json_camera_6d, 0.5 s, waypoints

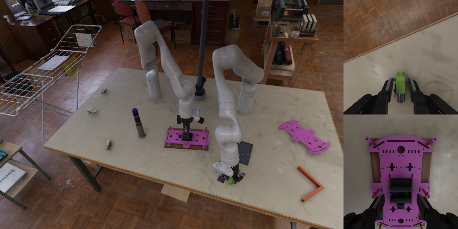R 91 101 1157, 9 72 69, -14 70 -70, 66. L 289 311 957, 21 76 62, -74 -29 61, 33. Camera 1712, -8 -72 -69
{"right": {"position": [0.091, 0.101, 1.157], "rotation": [0.987, 0.035, -0.159, -0.138, 0.696, -0.705], "gripper": 0.066}, "left": {"position": [0.289, 0.311, 0.957], "rotation": [-0.639, 0.584, -0.500, -0.739, -0.287, 0.609], "gripper": 0.033}}

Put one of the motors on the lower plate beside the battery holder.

{"right": {"position": [0.089, 0.083, 1.140], "rotation": [0.987, 0.037, -0.159, -0.140, 0.697, -0.703], "gripper": 0.066}, "left": {"position": [0.289, 0.310, 0.957], "rotation": [-0.642, 0.583, -0.498, -0.736, -0.287, 0.613], "gripper": 0.033}}
